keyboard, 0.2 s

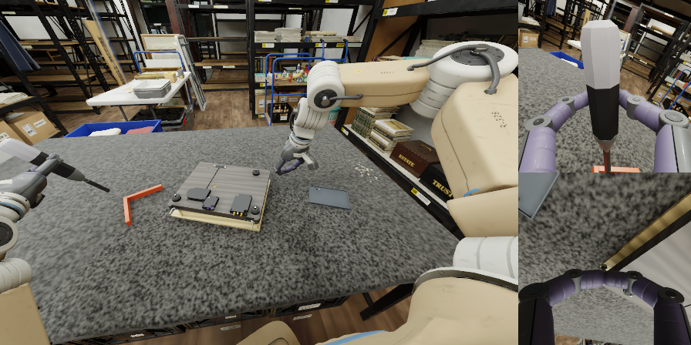R 92 377 463, -13 96 25, -87 1 -49, 0, tips 0 -8 129, 0 6 130. L -533 256 350, -40 3 91, 83 -41 38, 25, tips 0 20 145, 0 -21 146. Base. Head -28 39. Camera 1260, 0 63 77, 100 0 0

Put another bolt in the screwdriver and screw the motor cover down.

R> a25 r7 s5 i4 q17 l4 L> d23 r2 w7 i1 e7 l3 x14
